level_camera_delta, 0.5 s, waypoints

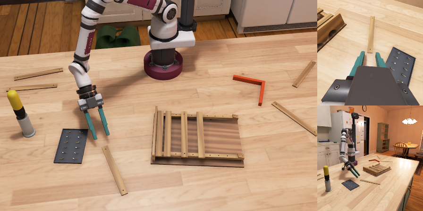R -201 949 735, 30 71 -64, -91 1 -41, 34. Camera 995, 0 74 68, 100 0 0

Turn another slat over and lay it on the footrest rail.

R500508499500500500500
